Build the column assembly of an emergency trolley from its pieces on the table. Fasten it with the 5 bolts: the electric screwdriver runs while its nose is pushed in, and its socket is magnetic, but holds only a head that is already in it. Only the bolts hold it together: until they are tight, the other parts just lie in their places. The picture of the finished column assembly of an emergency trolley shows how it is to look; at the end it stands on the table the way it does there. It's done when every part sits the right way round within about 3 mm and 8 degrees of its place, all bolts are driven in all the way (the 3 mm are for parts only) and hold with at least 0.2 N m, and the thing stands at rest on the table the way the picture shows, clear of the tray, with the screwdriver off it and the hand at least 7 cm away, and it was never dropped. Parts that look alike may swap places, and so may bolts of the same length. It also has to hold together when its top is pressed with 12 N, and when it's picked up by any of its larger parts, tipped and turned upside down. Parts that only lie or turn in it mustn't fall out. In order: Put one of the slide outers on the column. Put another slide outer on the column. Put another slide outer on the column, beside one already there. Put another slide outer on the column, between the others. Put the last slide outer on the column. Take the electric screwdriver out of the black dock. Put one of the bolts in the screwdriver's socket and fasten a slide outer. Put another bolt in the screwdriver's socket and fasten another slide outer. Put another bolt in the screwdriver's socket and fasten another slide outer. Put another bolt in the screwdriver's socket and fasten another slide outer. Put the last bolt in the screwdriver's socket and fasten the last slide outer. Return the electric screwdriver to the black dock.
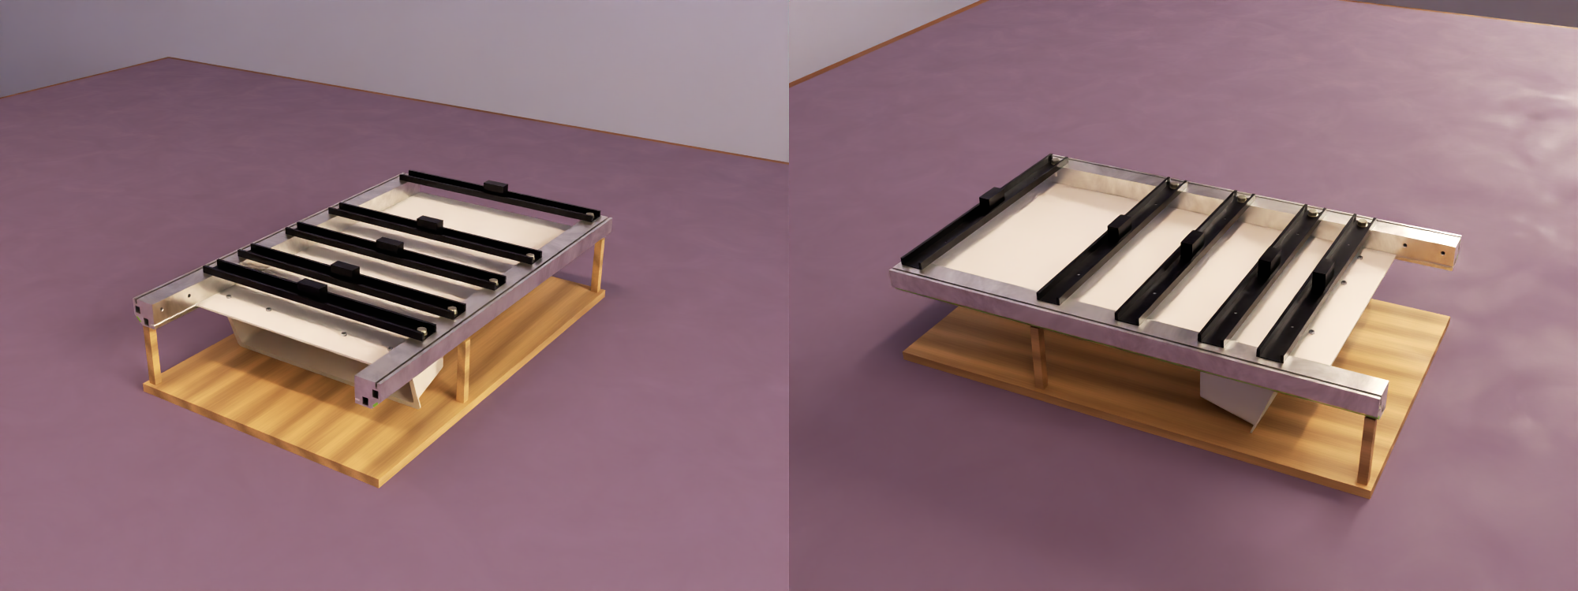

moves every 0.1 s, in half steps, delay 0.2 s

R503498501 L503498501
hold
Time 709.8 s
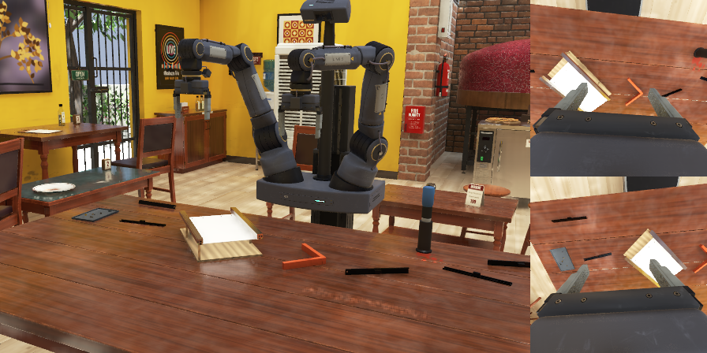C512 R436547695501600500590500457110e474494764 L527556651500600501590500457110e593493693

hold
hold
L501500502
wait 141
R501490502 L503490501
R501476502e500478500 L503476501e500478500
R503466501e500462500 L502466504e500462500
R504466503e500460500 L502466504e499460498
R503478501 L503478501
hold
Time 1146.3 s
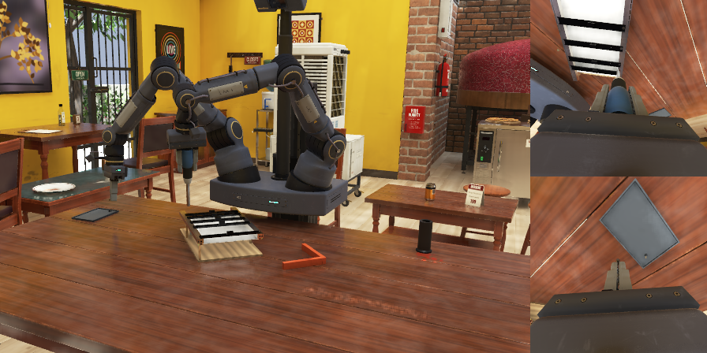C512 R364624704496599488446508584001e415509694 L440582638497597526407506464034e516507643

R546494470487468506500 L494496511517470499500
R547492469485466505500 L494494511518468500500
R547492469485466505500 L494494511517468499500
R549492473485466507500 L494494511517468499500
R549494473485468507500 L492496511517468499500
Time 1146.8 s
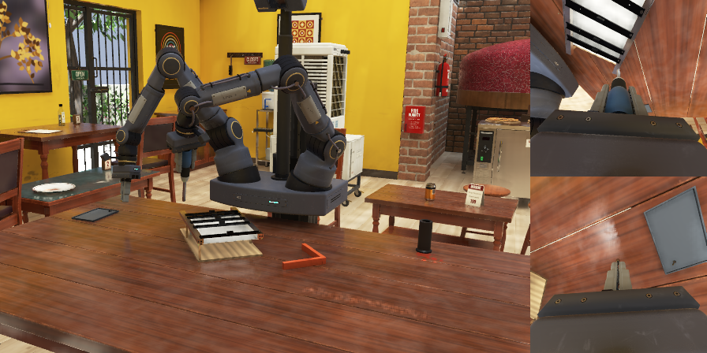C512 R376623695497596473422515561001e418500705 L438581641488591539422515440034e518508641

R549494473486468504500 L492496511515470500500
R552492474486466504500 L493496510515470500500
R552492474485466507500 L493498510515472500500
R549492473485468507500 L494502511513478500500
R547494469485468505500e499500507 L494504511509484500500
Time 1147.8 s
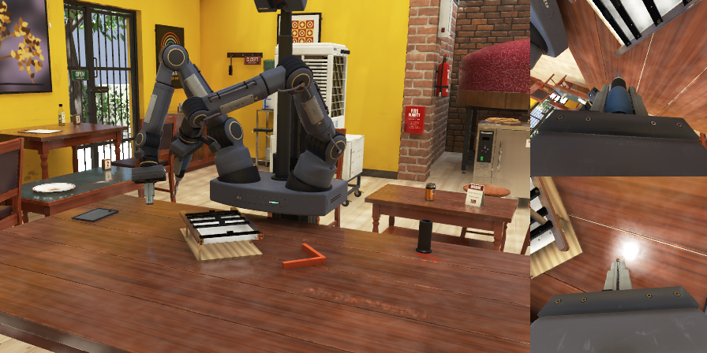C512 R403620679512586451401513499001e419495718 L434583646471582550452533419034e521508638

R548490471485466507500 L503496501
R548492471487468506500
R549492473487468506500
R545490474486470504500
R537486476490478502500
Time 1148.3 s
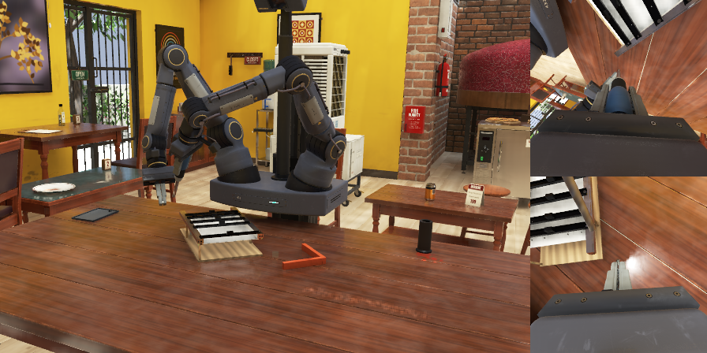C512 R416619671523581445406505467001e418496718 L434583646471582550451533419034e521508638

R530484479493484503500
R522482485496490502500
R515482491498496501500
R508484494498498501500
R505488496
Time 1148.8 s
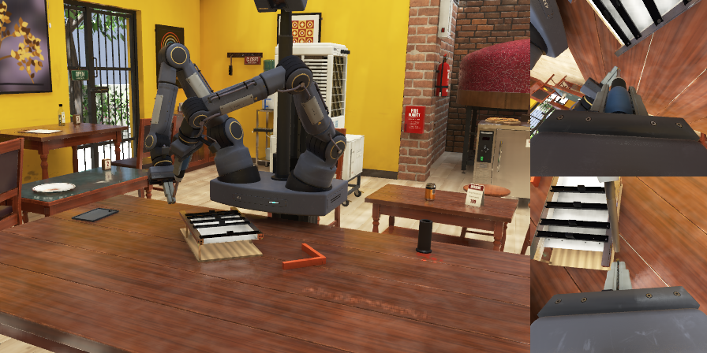C512 R424615665530577444412500452001e420495718 L434583646471582550451533419034e521508638

hold
hold
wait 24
R503496501
R505494496
R506492493
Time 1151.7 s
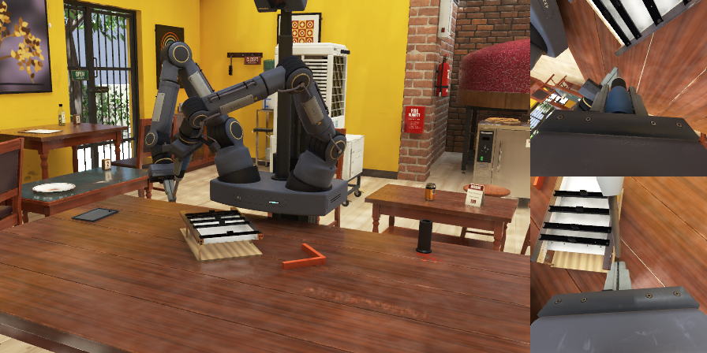C512 R424613665531577444413499451001e420494719 L434583646471582550451533419034e521508638

R504494494
R503494496
R504494498
hold
R504498498
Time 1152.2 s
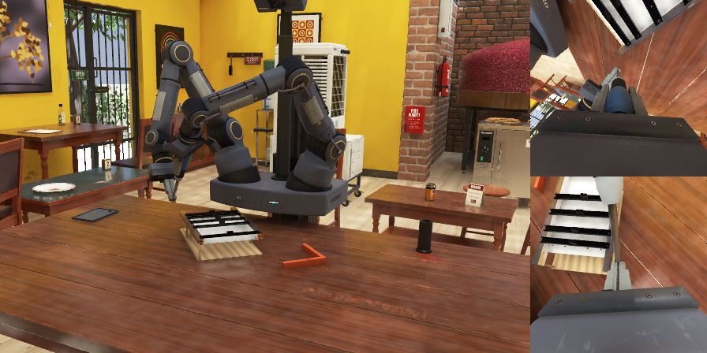C512 R424612663530577444413499451001e421493719 L434583646471582550451533419034e521508638

hold
R503498501
R504496503
R502494504
R499494503
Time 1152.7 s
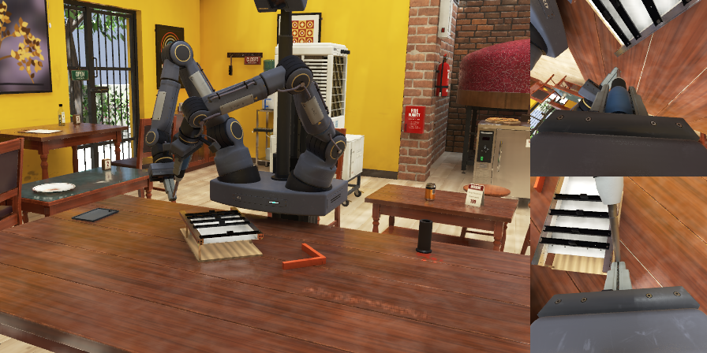C512 R425612663530577444413499451001e422493720 L434583646472582550451533419034e521508638

R497496499
R499498498
R501500497
R503500496 L504496503498508505500
R504500498 L502496504493522512500
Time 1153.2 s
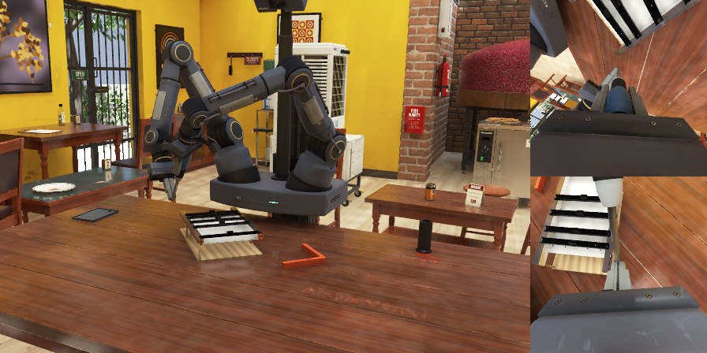C512 R424612663531577444413499451001e422493720 L433583646471582550451532419034e521508638

R507500501 L503496505491530518500
R508498503 L504496503491532519500
R506496504 L503496501492532521500
R502496504 L501496502492532521500
L501496502490532522500
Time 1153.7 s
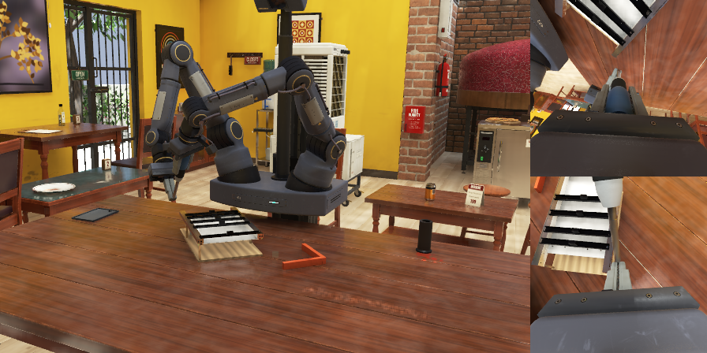C512 R425612663530577444413499452001e422493720 L434583647472582549433520428034e522509637

R500498500 L503496501490530520500
L503496501491530519500
R502500499 L503498501491532519500
L503498501490532520500
L504496503491532519500
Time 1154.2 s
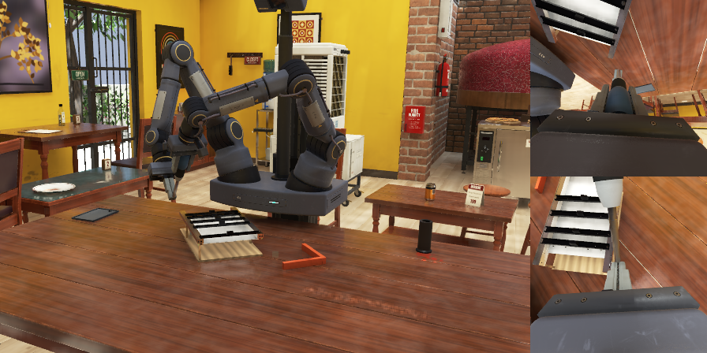C512 R424611663531577444413499451001e422493720 L434583647472582550413500451034e523511634

L504496503491532519500
R504498498 L504496503491532519500
L504496503491532519500
L504496503491532519500
R503498501 L504496503493532519500
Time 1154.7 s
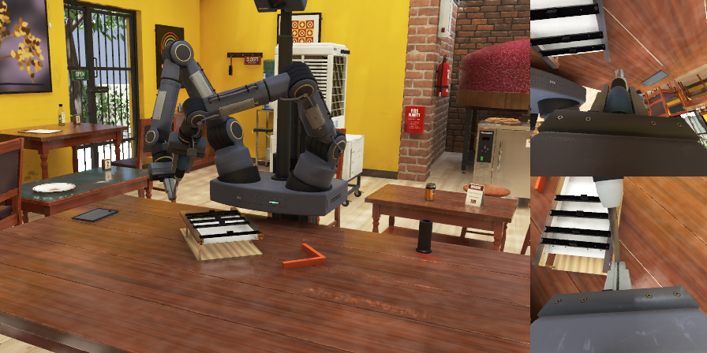C512 R424611663531577444413499451001e422493720 L434583647472582550404479481034e524513631

R503496501 L504498503493532519500
L504498503491532519500
L504498503491532519500e499506494
hold
L502498504502498499500
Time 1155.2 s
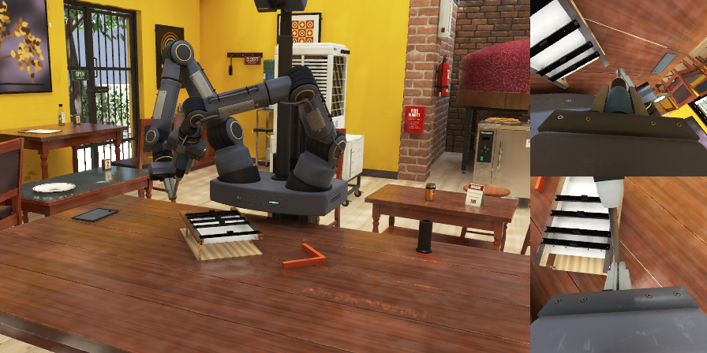C512 R425611663531577444413499451001e422493720 L434583647472582551409461512034e526516629

L502498504506490493500
hold
hold
hold
hold
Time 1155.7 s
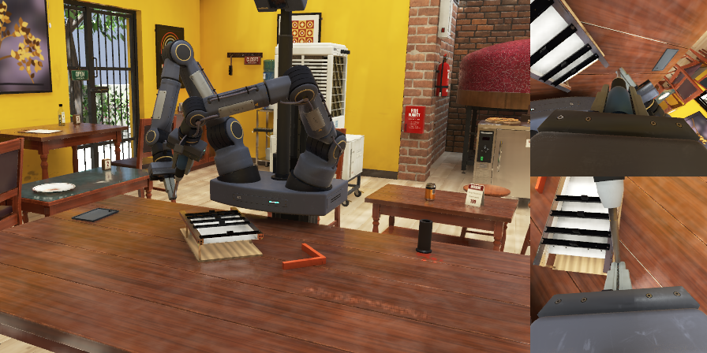C512 R425611663531577444413499451001e422493720 L434583647473582551410460516034e525515629

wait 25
R502500499500500500514
R502500499500500500509
hold
hold
R503498501
hold
hold
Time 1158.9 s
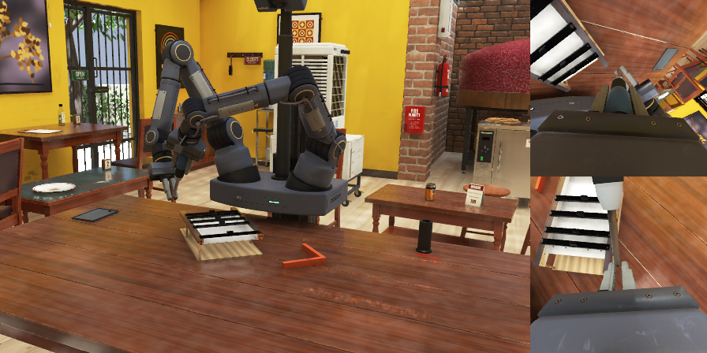C512 R425611663531577444413500451010e422493720 L434583647473581551410460516034e525516629

R500496504
R498494505
R502488508 L504494500498500501500
R509484509497498499500 L504492498
R526486508496494497500 L505490497494500496500
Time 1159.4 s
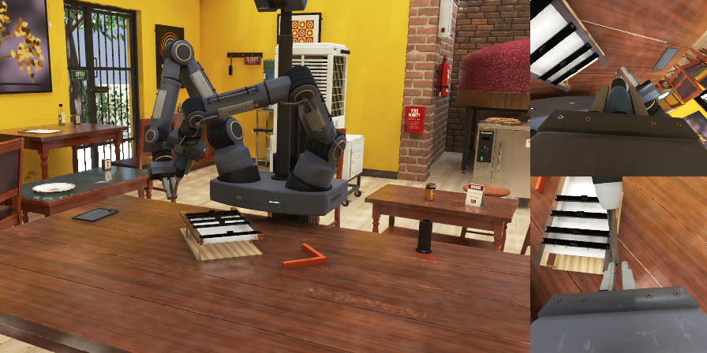C512 R424610664531577444413500451010e423492721 L434583647473582551410460516034e525515629

R544490504496490497509 L507490497489500494500
R571492496496486495500 L510490498481500491500
R591496486493484494500 L513492499476500487500
R603500479493482494500 L513492500471500485500
R608502476493482494500 L513494500468500484500
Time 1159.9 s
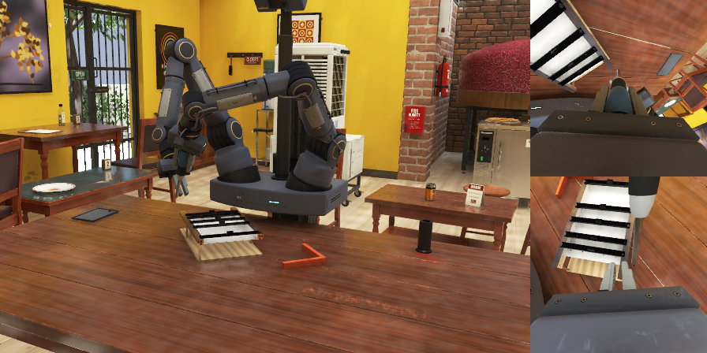C512 R436608664538574444417500444011e424491723 L436581646478588542408467520034e524512632

R608500476492482493500 L515494500470500483500
R604500478492480493500 L515496500470498483500
R593504481492482493500e506518438 L513498499471498485500
R583512488493486494500 L513502500474500488500
R560520492494490496500 L512510501482500491500
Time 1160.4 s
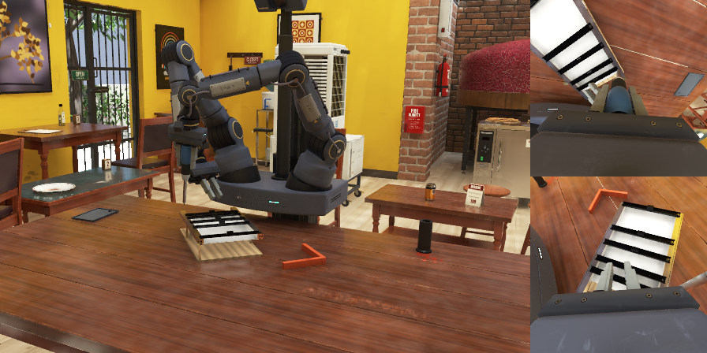C512 R464609657552568448428501430019e423494712 L439581646493599515404489526034e519504643

R542526496496492497500 L510516502488500493500
R522526496 L505522502
R508524498 L503522501497500499500
R503518501 L503518501
R504512503 L501510502
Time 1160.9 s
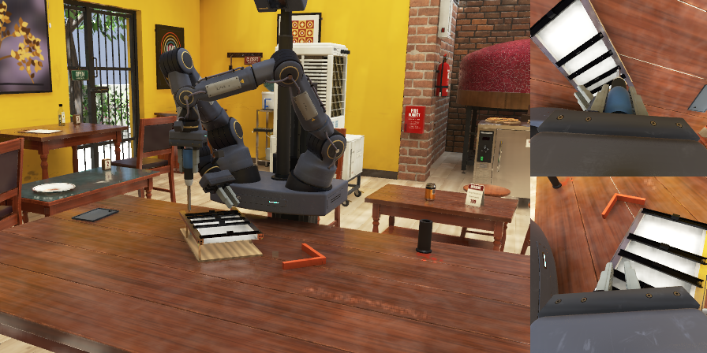C512 R476615655557565450434500425019e425501695 L441586645500600502404500526034e516503648

hold
hold
hold
hold
hold
L503498501
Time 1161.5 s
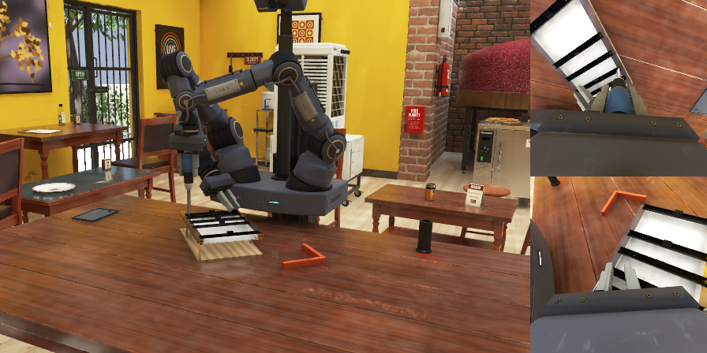C512 R476617655557565450434500425019e424504691 L440588645500600502403500526034e515504648

hold
hold
hold
hold
hold
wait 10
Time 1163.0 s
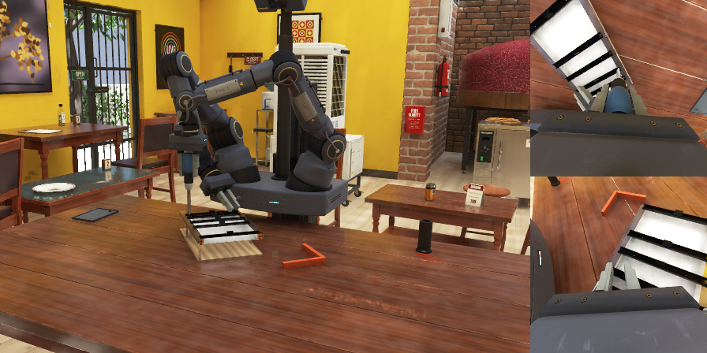C512 R476617655557565450434500425019e424504692 L441588645500600502403500526034e515504648

hold
hold
hold
hold
hold
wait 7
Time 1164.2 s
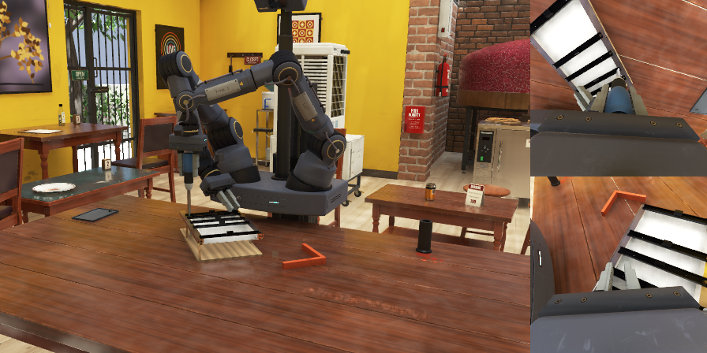C512 R476617655557565450434500425019e424504692 L441588645500600502403500526034e515504648

hold
hold
hold
hold
hold
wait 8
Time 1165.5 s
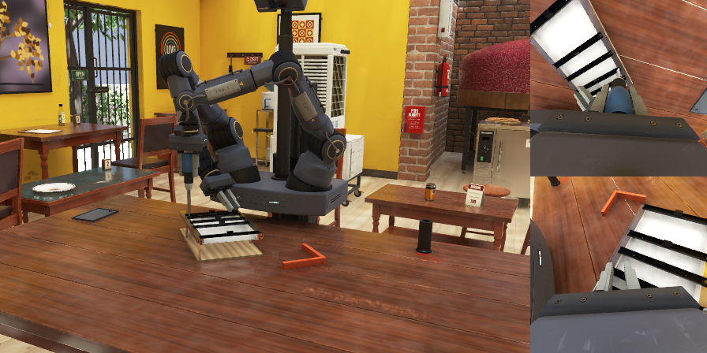C512 R476617655557565450434500425019e424504692 L441588645500600502403500526034e515504648

hold
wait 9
R501500502 L501498502
R502502504 L501502502
R504506503 L502504504497500499500
R504506503497500499500 L502504504
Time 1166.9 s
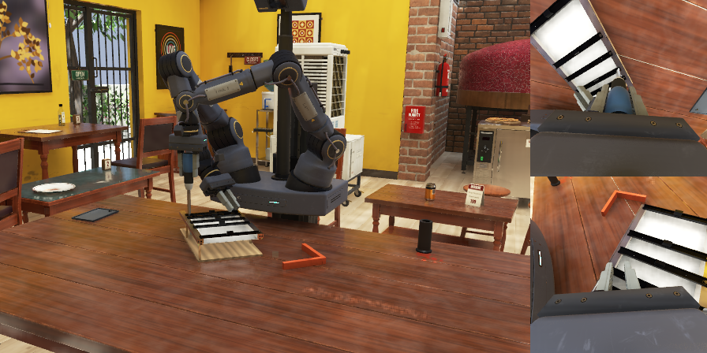C512 R476617655557565450434500425019e424504692 L440588645500600502403500526034e515504648

R504506503 L502502504
R502504504 L503502501
R501502502 L502502499
L502504499
hold
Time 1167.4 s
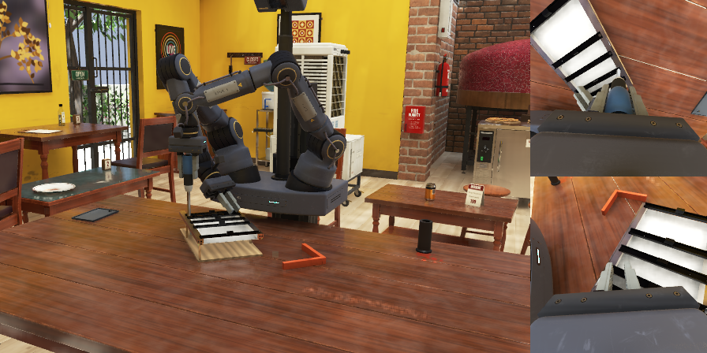C512 R476619656558564449434500425019e424506689 L440590646500600501403500526034e514504648

L503506501
L502506499
L501504497
hold
L503500501
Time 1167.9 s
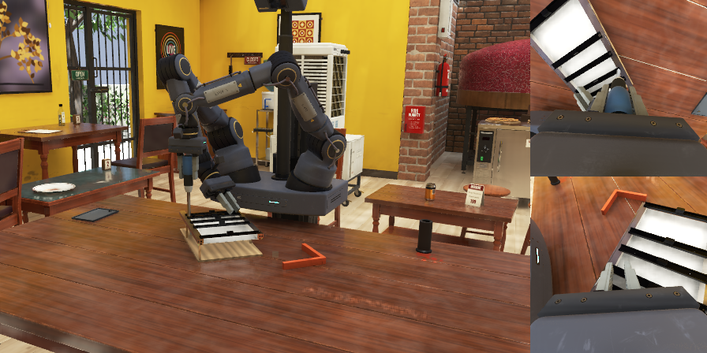C512 R476619656557564449434500425019e424506689 L440590646501600501403500526034e513505648

L504498505
hold
L502498504
L500498504
L499498503
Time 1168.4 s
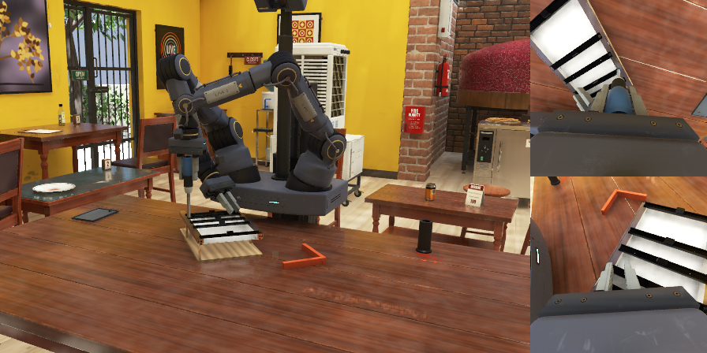C512 R476619656558564449434500425019e424506689 L440591645500600500403500526034e513504648

hold
L500498500
L502498499
hold
L504500498
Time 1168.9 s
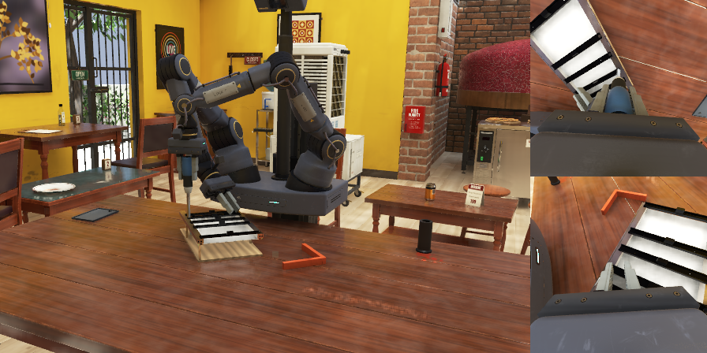C512 R476619656558564449434500425019e424506689 L440591645501600500403501526034e513505648

hold
hold
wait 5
R503500501
R503502501 L503500501
R503504501
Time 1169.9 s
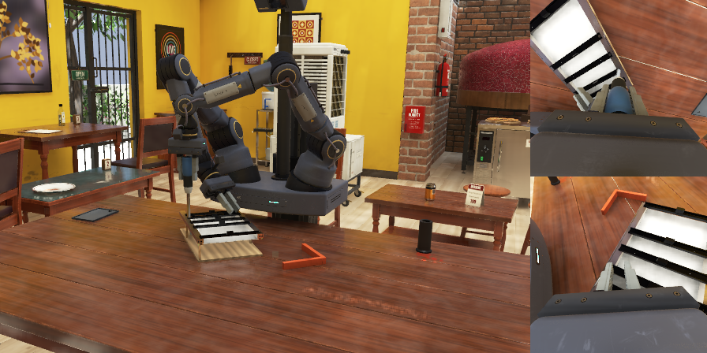C512 R476619656558564449434500425019e424506689 L440591645501600501403500526034e513505648

L501500502
L501502502
R500504500 L501506502
L501506502
L501506502
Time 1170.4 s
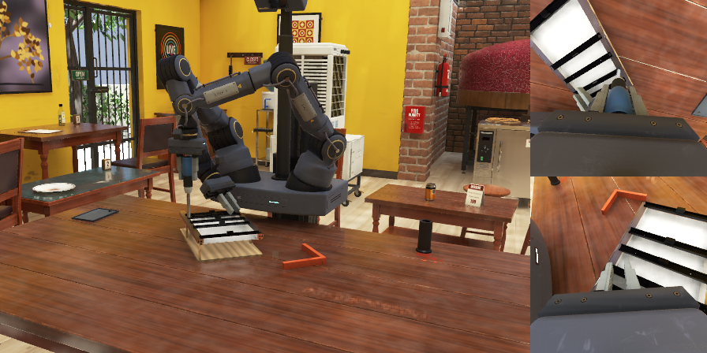C512 R477619656558564449433500425019e424506688 L440591645501600501403501526034e513505648

L501506502
L501506502
L501506502
L503506501
hold
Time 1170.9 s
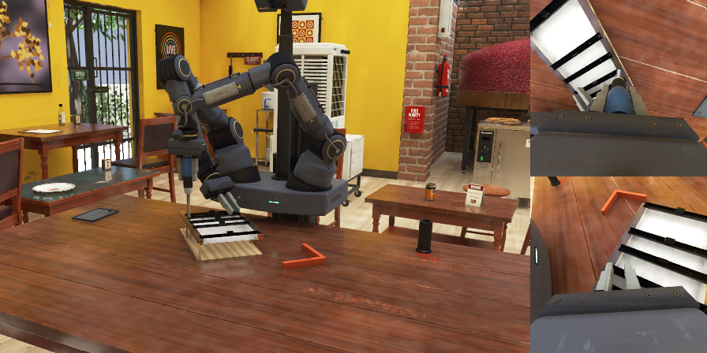C512 R477619656558563449434500425019e423507688 L440592645501600500403501526034e513505648

L500506500
hold
hold
L501506502
L501508502
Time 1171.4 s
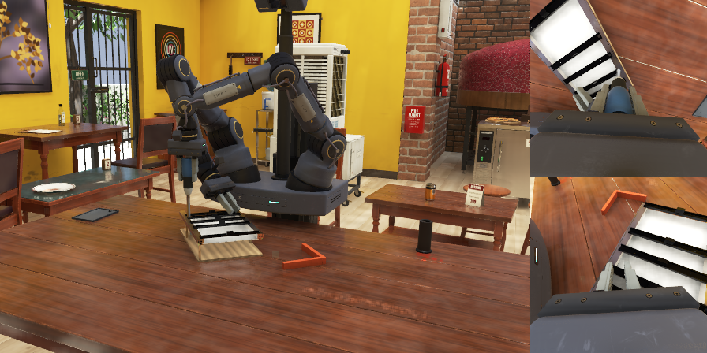C512 R477619656558563448434500425019e423507688 L440592645501600501403501526034e512505648

hold
hold
hold
L501508502
hold
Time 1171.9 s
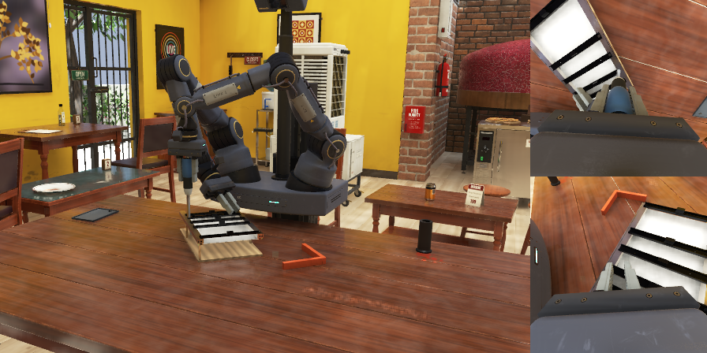C512 R477619656558563448434500425019e423507688 L440592645501600501403501526034e512505648

hold
hold
L501508502
hold
L503508501
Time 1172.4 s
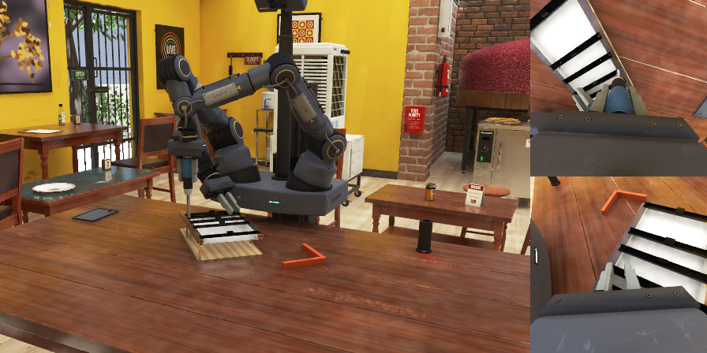C512 R477619656558563448434500425019e423507688 L440592645501600500403501526034e512505648

hold
hold
L501508502
hold
hold
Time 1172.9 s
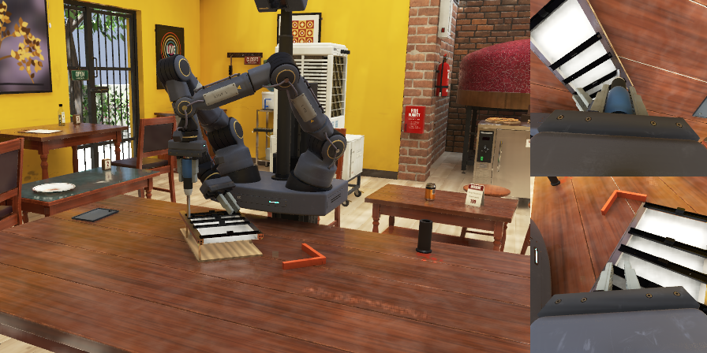C512 R477619656558563448434500425019e423507688 L440592645501600501403501526034e512505648

hold
hold
hold
hold
hold
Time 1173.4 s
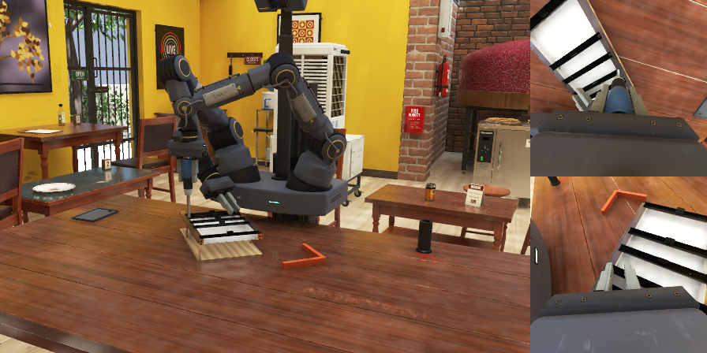C512 R477619656558563448434500425019e423507688 L440593645501600500403501526034e512506648

hold
hold
hold
hold
hold
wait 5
